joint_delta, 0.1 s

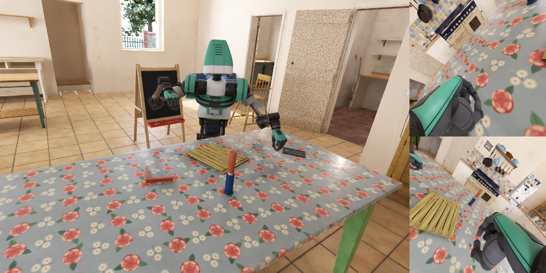R joints 53 54 -11 113 75 -79 -1, 552 -241 1009, 21 14 -97, 79 55 25, 1, tips 18 35 106, 18 59 108, 6 44 74, -10 40 66, -21 39 59. L joints 28 36 5 103 23 -84 21, 566 414 802, 0 2 -100, -94 -34 -1, 0, tips 18 -40 106, 19 -53 107, 7 -45 63, -11 -43 56, -22 -42 50. Torso joints 169. Base. Camera 1931 0 1424, -92 -3 -38, -6 100 6

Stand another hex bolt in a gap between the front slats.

Rt500499500i500500500m500500500r500501499l500500500 L525489465491516510469501t500496497i501504497m500500500r500500500l501500500
